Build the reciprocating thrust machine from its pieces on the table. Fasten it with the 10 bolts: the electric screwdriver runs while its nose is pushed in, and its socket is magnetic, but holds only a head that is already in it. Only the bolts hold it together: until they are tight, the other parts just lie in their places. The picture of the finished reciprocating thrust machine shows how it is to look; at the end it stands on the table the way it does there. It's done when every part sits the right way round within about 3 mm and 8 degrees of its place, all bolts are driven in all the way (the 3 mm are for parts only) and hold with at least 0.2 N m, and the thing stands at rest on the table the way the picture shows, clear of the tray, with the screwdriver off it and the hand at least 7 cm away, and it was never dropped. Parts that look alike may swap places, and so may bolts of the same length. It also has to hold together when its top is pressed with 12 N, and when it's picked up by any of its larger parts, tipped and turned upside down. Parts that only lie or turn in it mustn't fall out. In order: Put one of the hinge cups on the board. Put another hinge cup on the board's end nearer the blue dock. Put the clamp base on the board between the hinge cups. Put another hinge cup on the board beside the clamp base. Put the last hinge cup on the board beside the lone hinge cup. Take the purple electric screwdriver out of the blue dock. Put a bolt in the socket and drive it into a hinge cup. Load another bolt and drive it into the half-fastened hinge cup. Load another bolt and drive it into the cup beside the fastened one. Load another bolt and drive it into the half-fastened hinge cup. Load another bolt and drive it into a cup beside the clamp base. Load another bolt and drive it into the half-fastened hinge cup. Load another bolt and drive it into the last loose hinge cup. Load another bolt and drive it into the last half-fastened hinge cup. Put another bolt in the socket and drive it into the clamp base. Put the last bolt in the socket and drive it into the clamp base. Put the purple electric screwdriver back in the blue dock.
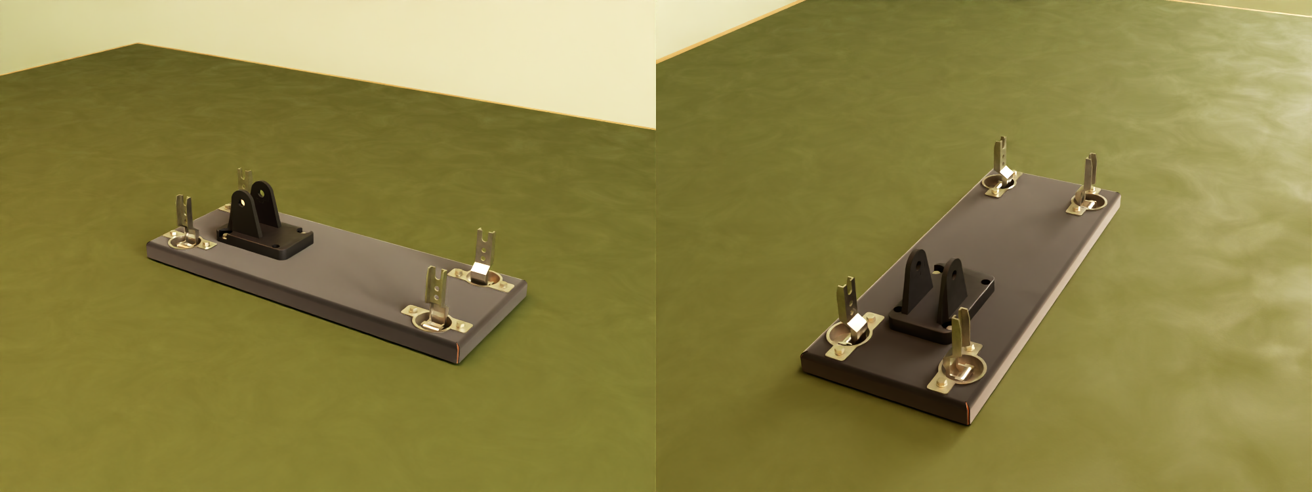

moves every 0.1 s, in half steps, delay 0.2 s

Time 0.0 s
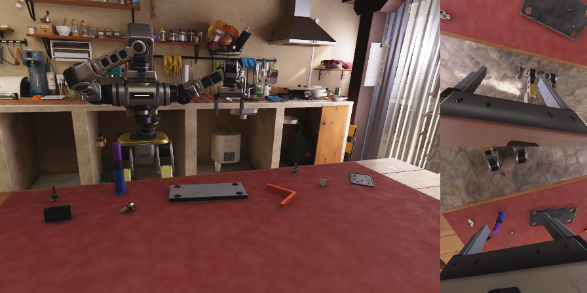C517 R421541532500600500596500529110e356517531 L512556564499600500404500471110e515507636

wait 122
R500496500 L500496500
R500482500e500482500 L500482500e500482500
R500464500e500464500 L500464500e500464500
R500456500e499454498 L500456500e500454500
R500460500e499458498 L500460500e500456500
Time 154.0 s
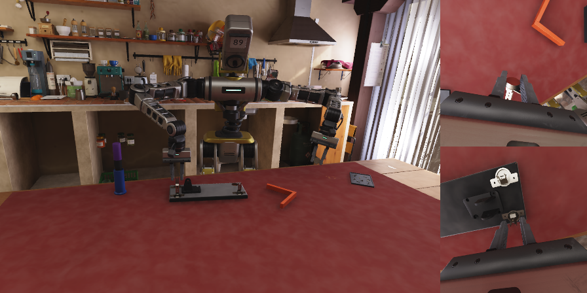C517 R459614508499600502401500484026e410534554 L607601530473595488409478535028e646539604

R549446525490464511500 L400496491538460526500e476536442
R568460532488452512500 L398494492542462524500
R578470538491444512500e541474467 L397496491544464523500
R582470540496444514500 L399498490545464522500
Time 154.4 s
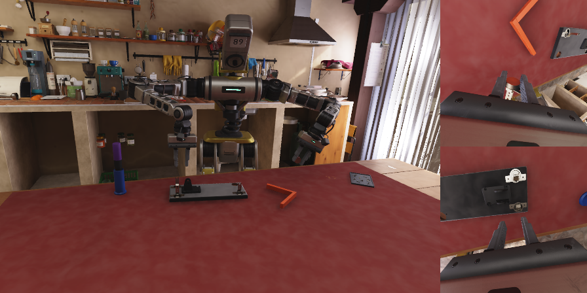C517 R465600511496600497405495468032e411528554 L585600528454589503411454498028e641549591

R583470542503446512500 L401496489548466518500
R584470544507448508500 L401496489550468517500
R584470541505450504500 L404496491548470514500
R586470540499452498500 L414496492544474511500
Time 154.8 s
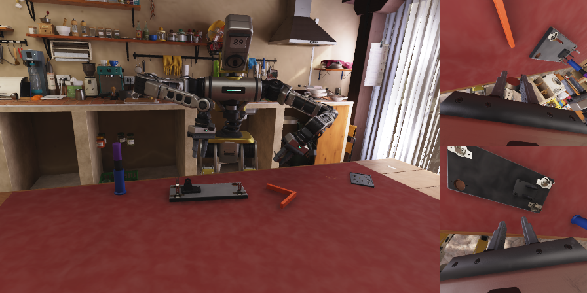C517 R483593520489599490427485433032e421523546 L563599526438577518425449458028e632557579

R588472539488454491500 L433496493537480508500e464516466
R590474540479458484500e546480484 L453496495527488507500
R591472537470460480500 L473496497515492505500
R592470534459462478500 L490500499505496501500
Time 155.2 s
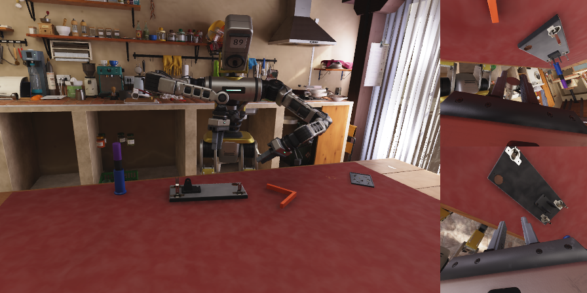C517 R501587529494599484456483412032e434519540 L544598524428563529439462430028e623563569

R592472530453466474500
R592476523449470472500
R579490509455476475500
R561508494469484483500
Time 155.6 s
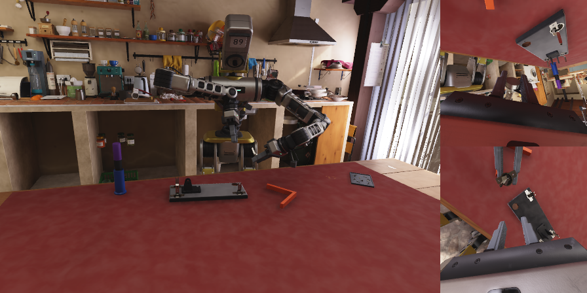C517 R524580537521586454480458412032e449516536 L541598523426560530442466425028e620563567

R538520482483492491500
R522524478
R510520485e506506499
R503508494
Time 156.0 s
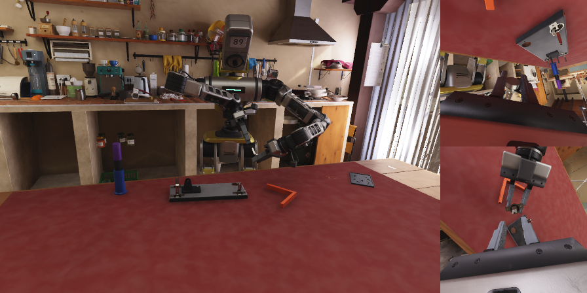C517 R535581536534573441483443420032e456519534 L541598523426560530442466426028e620563568

hold
hold
R500500500
hold
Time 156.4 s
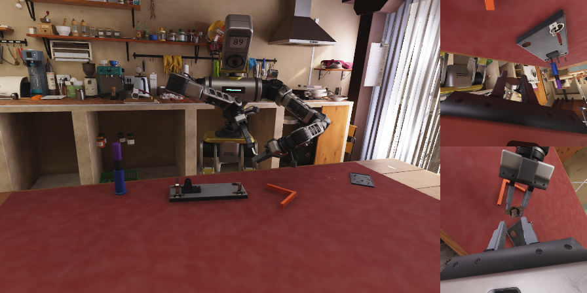C517 R536584534534573441483443420032e457520534 L541598523426560530442466426028e620563568

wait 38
R504508491498500501500
R509516481
R515520478499498503500
R513522479
R512522481
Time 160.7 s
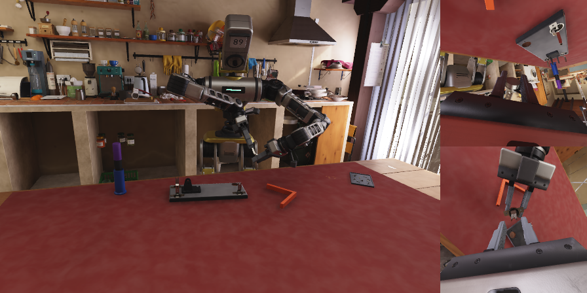C517 R537585532534573440483442420032e458521534 L541598523426560530442466426028e620563568

R510522482
R507514489
hold
hold
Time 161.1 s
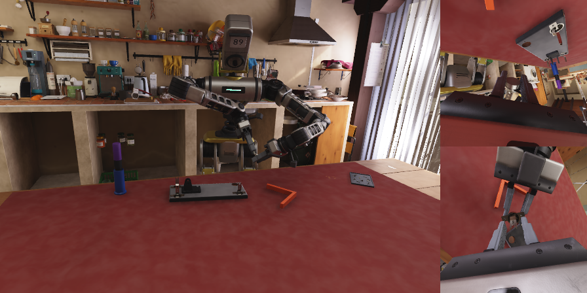C517 R540590527534573441485442420032e460524534 L541598523426560530442466426028e620563567

R497500499500500500468
hold
hold
hold
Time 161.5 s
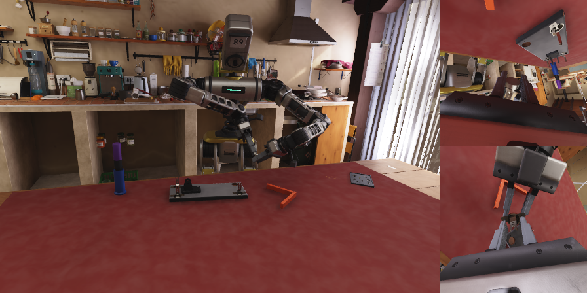C517 R540591527534573441485442420014e460525534 L541598523426560530442466426028e620563568

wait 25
L500500500500500500518
hold
hold
hold
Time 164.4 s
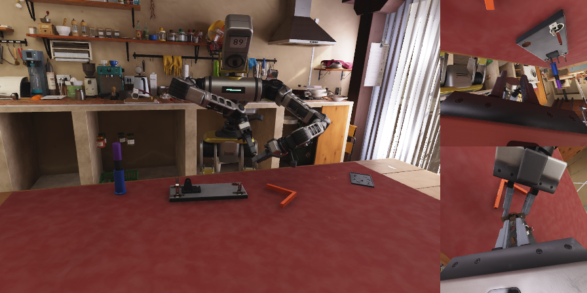C517 R540591527534573441485442420012e459525534 L541598523426560530442466426044e620563568

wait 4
L503496498
L515488494
L529478490
L544466488501500497500
R497500499505504497500 L556460488499498491500
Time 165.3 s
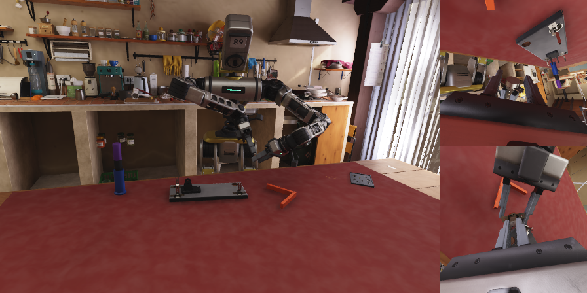C517 R540591527534573441485442420012e459525534 L543596523426560530442466426046e622562568

R490504494519518493500 L570468496499492475500
R480510489536532490500 L577478506498488462500
R471516487547542489500 L577490517496484449500
R466518485554550489500e464516502 L573496527494480443500
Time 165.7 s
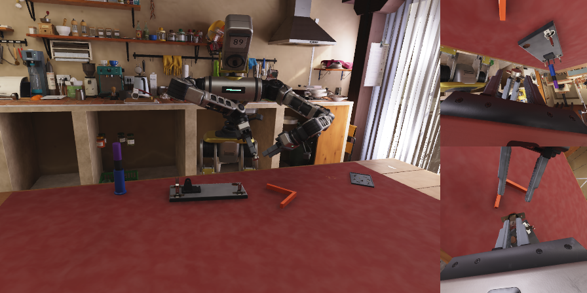C517 R539591526532576443478448418012e458526534 L554590521431566528442471424046e626557569

R465518483553556492500 L573500529491476441500
R468516484551558496500 L574500528489476442500
R466516485548560502500 L572500528488474444500
R466514485546562508500 L565496524487476450500
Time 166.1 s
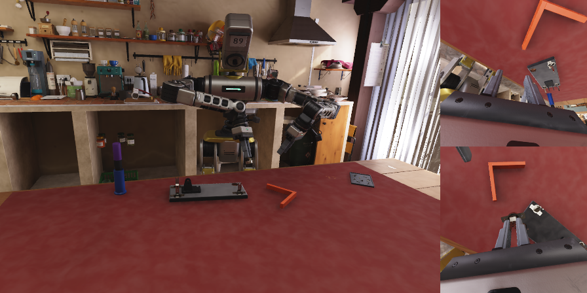C517 R533595523522591466445483418012e450529534 L570588526460590516446491416046e634546575

R468516489547562512500 L552496521488482460500
R470522488541560515500 L533496513491488473500
R471532487538554517500 L516498504495494487500
R477542488533544518500 L505500501
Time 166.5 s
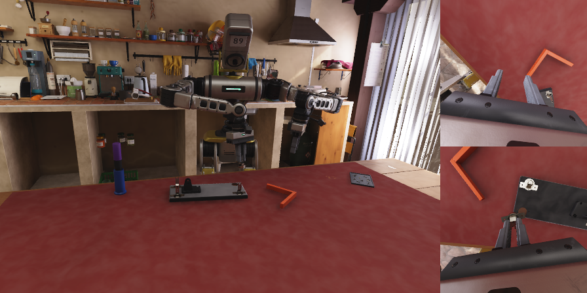C517 R525598520508600494413504450012e450533534 L584588531494600503459500409046e638541581

R487552494524526514500
R495554496517512509500
R498546497511504503500
R501534497505500501500
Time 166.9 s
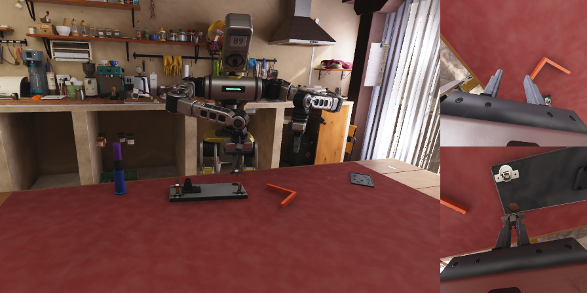C517 R521607518498598519402501482012e456540534 L587588532500600500462500407046e639541581

R501518497
hold
R499500498500500500500
hold
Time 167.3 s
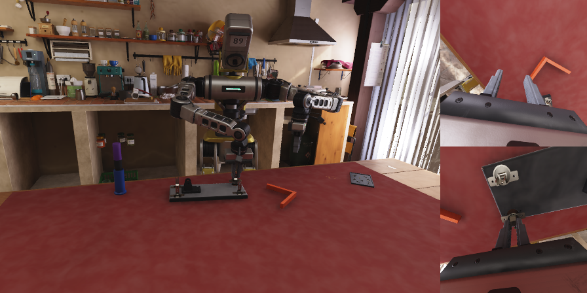C517 R520615517496597524401500483012e460544535 L587588532500600500462500408046e639541581

hold
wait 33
R501502502
R499506503
R500510504
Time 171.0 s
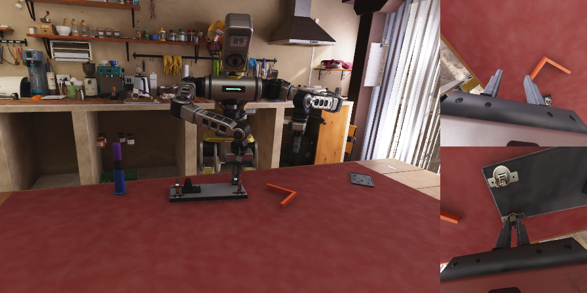C517 R520615517496597524401500483012e460544535 L587588532500600500462500408046e639541581

R500510500
R499508498
R501504497
R502502496
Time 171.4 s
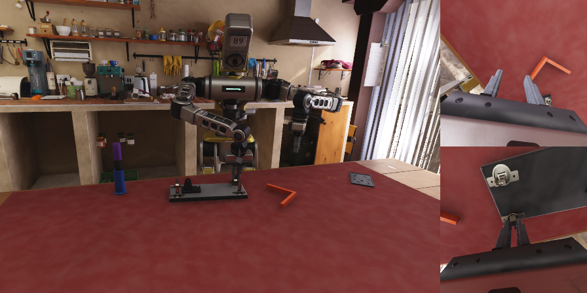C517 R520616517496597524401500483012e460545535 L587588532500600500462500408046e639541581

R502500496
R501500497497500499500
R499502498493500500500
R500502500487500498500
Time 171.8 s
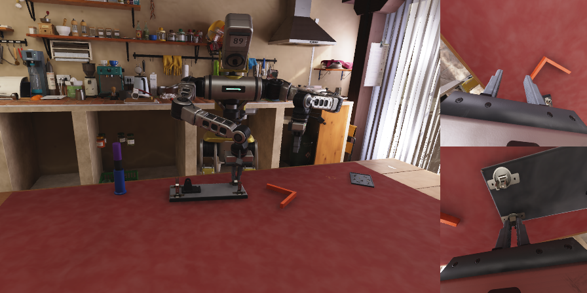C517 R521617516496597524401500483012e461545535 L587588532500600500462500408046e639541581

R498504501485500497500
R499504503482500497500
R499504503482500497500
R499502503482500497500
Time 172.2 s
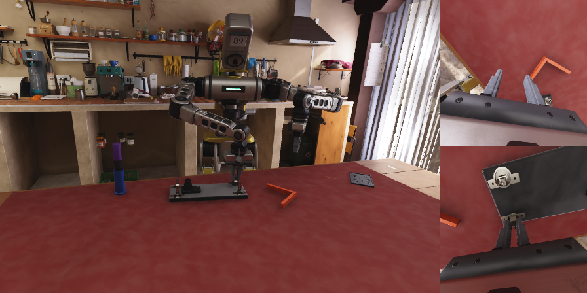C517 R521617517497599517401500483012e458545535 L587588532500600500462500408046e639541581

R499504503485500497500
R499504503487500498500
R499506503
R498506501
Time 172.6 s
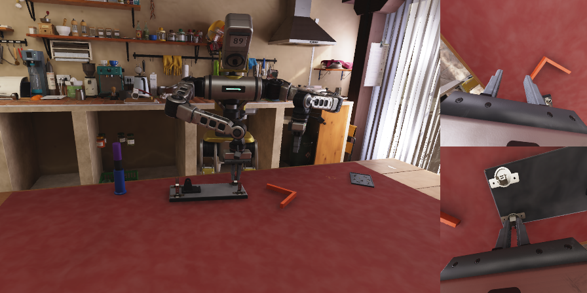C517 R520618518499600503401500483012e454543535 L587588532500600500462500408046e639541581

R498508501
hold
hold
hold
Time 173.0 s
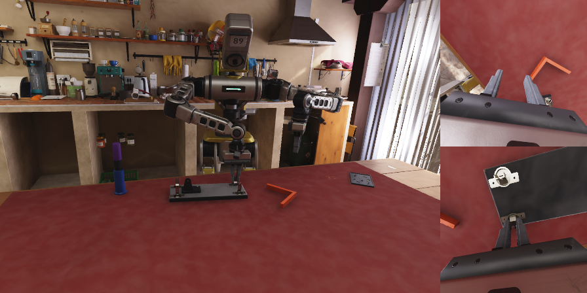C517 R520619518500600500401500483012e453544535 L587588532500600500462500408046e639541581

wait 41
R500502500
R500502500500500500514
hold
R500498500
R502496499
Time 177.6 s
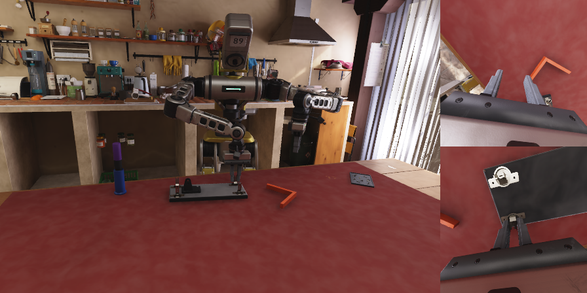C517 R520620518500600500401500483026e453544536 L587588532500600500462500408046e639541581

hold
hold
R500498500
R501484502
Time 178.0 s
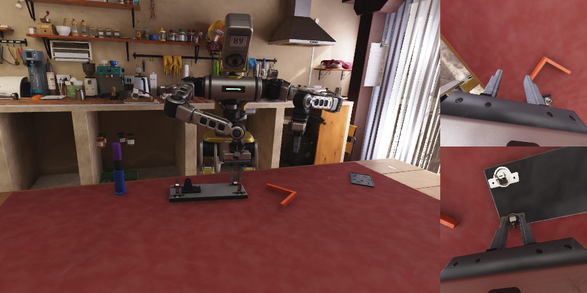C517 R520619518500600500401500483026e453544536 L587588532500600500462500408046e639541581

R501466502
R500446500
R496432498500500500534
R478430494501502502500
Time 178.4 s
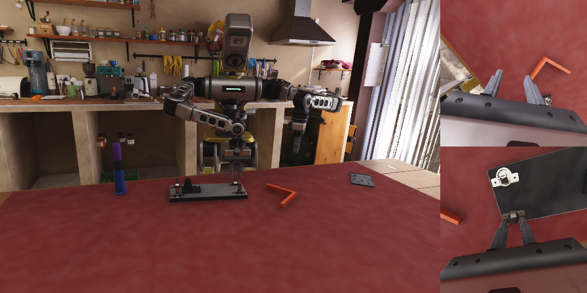C517 R521612518500600500401500483026e452540535 L587588532500600500462500408046e639541581

R456436491500506500500
R429448490500508500500
R411458490500510500500
R403466485500512500500
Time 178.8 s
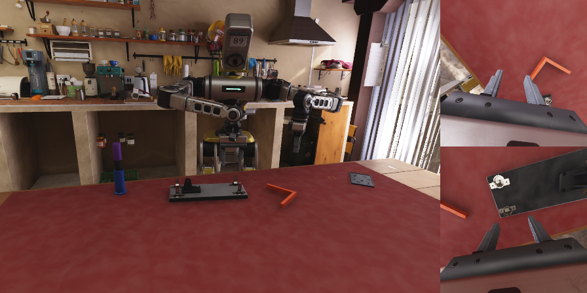C517 R514600517500600500401500486060e447534535 L587588532500600500462500408046e639541581

R404466482501512502500
R404466482503512501500
R403464485500510500500e429476541
R401464486500510500500
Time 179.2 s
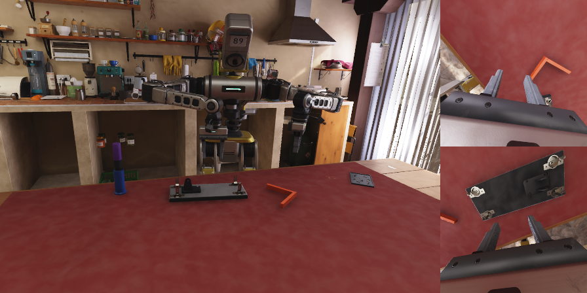C517 R493592514500600500400500495060e429530541 L587588532500600500462500408046e639541581

R403464485500512500500
R406466486501512502500
R406464486501512502500
R406466486500512500500
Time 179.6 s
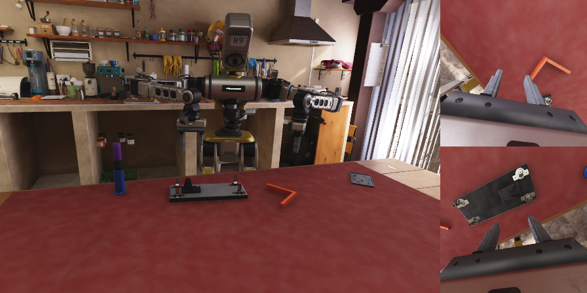C517 R471584510500600500400500503060e414526551 L587588532500600500462500408046e639540581

R405466484500510500500
R403464485501510502500
R402464483500512500500
R404464482500512500500
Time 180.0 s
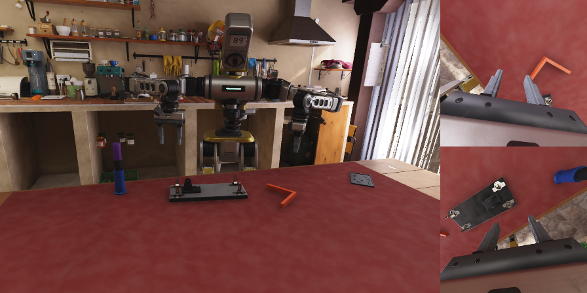C517 R448575507500600500401500513060e403523563 L587588532500600500462500408046e639540581

R405466484500510500500
R416478487501508502500
R427488490501506502500
R431496489498504501500
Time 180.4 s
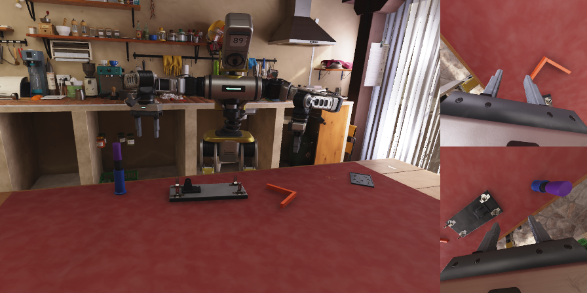C517 R430569504501600500402501520060e399523568 L587588532500600500462500408046e639540581

R434502490498502501500e494496513
R434506490
R437506488
R446508490
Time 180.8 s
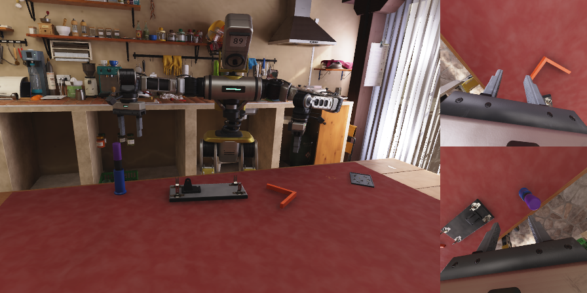C517 R415568501500600500402500522060e397522571 L587588532500600500462500408046e639541581

R457508493
R475504496
R490502499
hold
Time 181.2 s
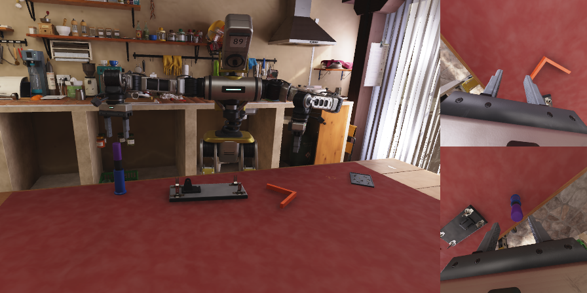C517 R404570499500600500402500522060e397523571 L587588532500600500462500408046e639541581

hold
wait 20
R498508501
R497524502
R495538503
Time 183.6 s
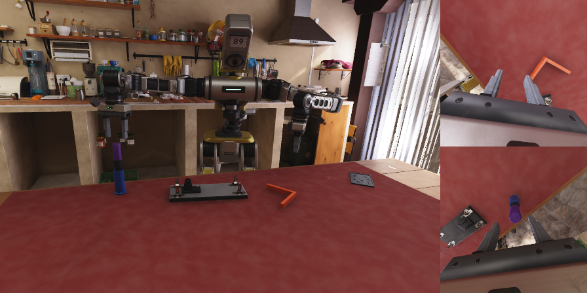C517 R403570499500600500402500522060e397523571 L587588532500600500462500408046e639541581

R497544502
R498548501
R500548500
R499548498
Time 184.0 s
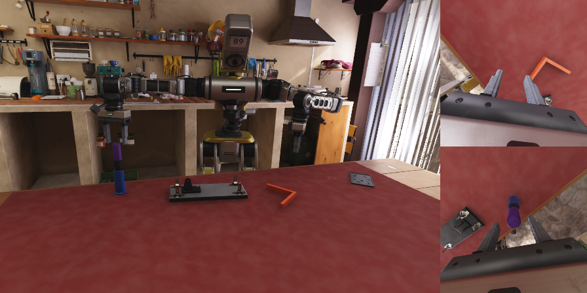C517 R403577500500600500402500522060e397525572 L587588532500600500462500408046e639541581

R500548500
R500546500
R497538499
R497526499
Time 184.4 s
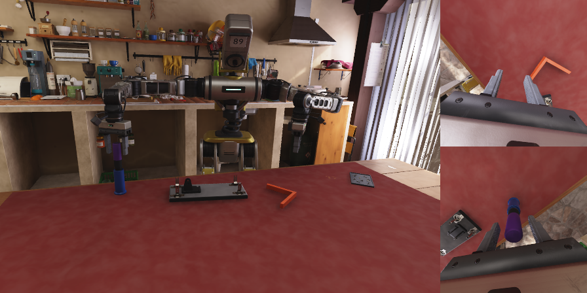C517 R403588500500600500402500522060e397528572 L587588532500600500462500408046e639541581

R500512500
hold
R500500500
R500500500500500500460
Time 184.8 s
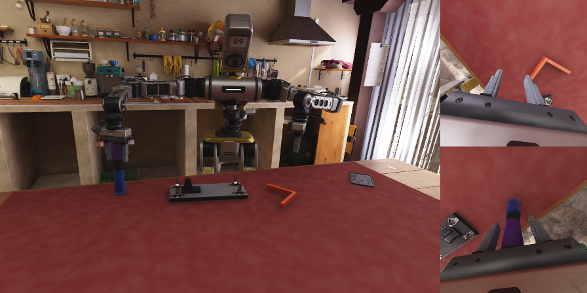C517 R402594500500600500402500522060e397530571 L587588532500600500462500408046e639541581

R500500500500500500460
R500500500500500500460
R498500501500500500470
hold
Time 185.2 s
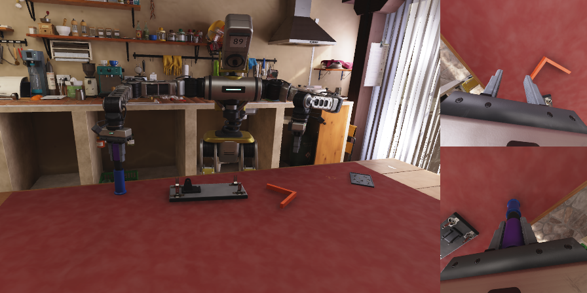C517 R402594500500600500402500522030e397530571 L587588532500600500462500408046e639541581

hold
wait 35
R500488500 L510502501
R500472500 L525504504500498500464
R499446498 L551506507500496500500
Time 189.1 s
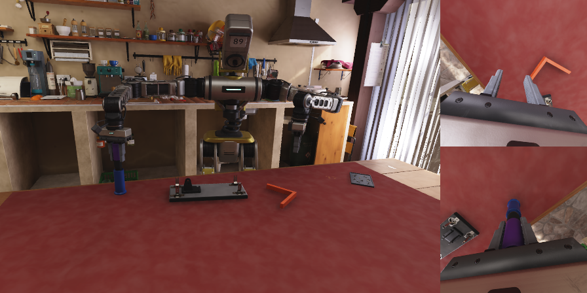C517 R402593500501600500402501522030e397530572 L587588532500600500462500408046e639541581

R501424497e502474499 L573510510
R503414498 L587514514500496500500
R504412500 L595518516500496500500
R512420505500498500500 L598518517500496500500
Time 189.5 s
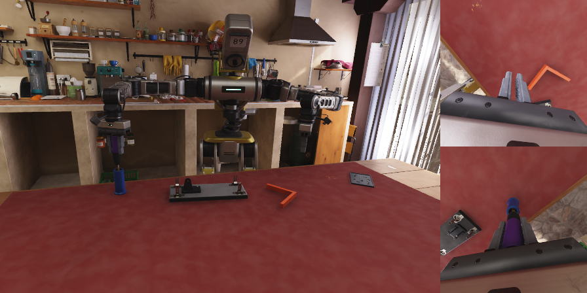C517 R402583500500600500402500522030e397527572 L597589533500600500464500407010e642539589

R529434511500492500500 L598516517500496500500
R555456519500486500500 L596516518500496500500
R577480529500480500500 L595516516500494500500
R590494535500476500500 L595516516
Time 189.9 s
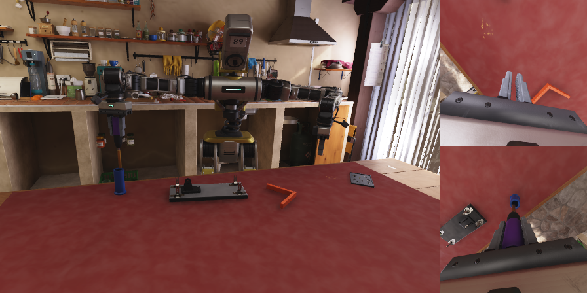C517 R405566501500600500402500519030e397522572 L618593537499600501467500406010e646534603

R596498537502474499500 L593514517500496500500
R596500537502474499500e502494496 L594514519499496498500
R596502537502474499500 L598516517501496497500
R594500538502474499500 L601516518502494499500
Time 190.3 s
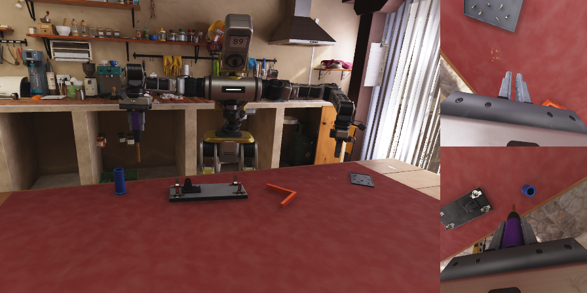C517 R426564509500600500400500500030e396522573 L641596541499600500470500405010e647530612

R593500536500474500500 L600514516500494500500
R594500533499474498500 L600514516
R594500533501474497500 L598516517499496498500
R593500536502474499500e529486462 L592516515
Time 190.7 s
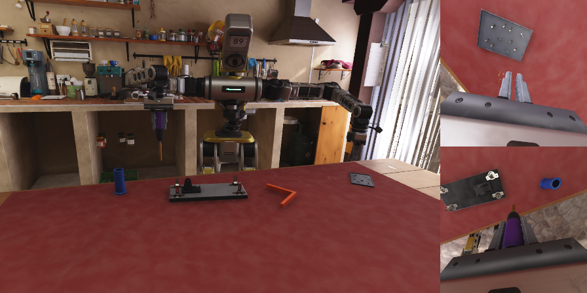C517 R444564516499600500401499483030e398521570 L660599544499600501474500404010e647529613

R593500536500474500500 L584514513500496500500
R593498536500474500500 L569512511500496500500
R593496536502474499500 L549508508e499506478
R595496535502476499500 L526504505
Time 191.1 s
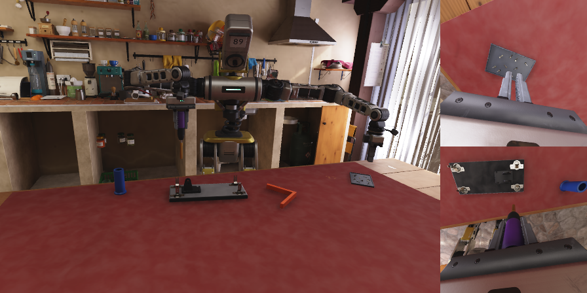C517 R464564523500600500407500464030e404519562 L680603547499600500476500403010e647533609

R596496537499476498500
R593498536500474500500 L502502499
R590500535500474500500
R590500535502474499500
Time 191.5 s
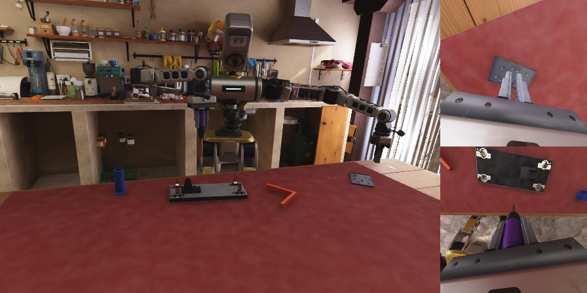C517 R488564532500600500417500444030e420515548 L687604549499600500477500403010e647534606

R590498535501474497500
R591498533499474498500e586486468
R593498532500476500500
R590498531500476500500
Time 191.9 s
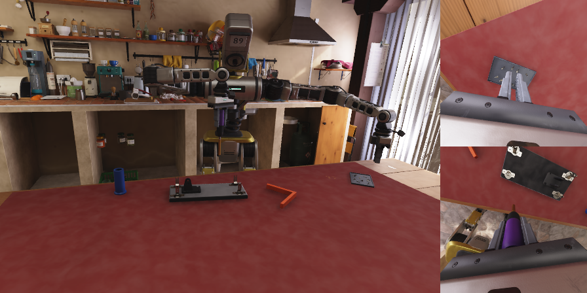C517 R505564539500600501428500431030e433514541 L687604548499600500477500403010e647534606

R584498529499476498500
R566498526499482498500
R546498519500488500500
R525498511500492500500
